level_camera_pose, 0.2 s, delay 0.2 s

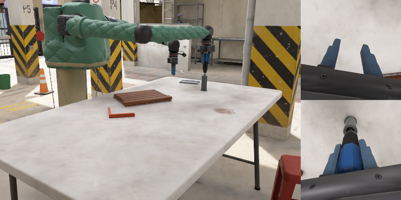R 386 266 1950, 0 100 0, 96 0 27, 31. L 170 361 2053, 0 100 0, 6 0 -100, 40. Base. Camera 470, 0 27 96, 100 0 0
R597567737500600500596500527031 L543590763500600500506500400040 B500500500

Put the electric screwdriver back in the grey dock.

R596573737500600500596500526000
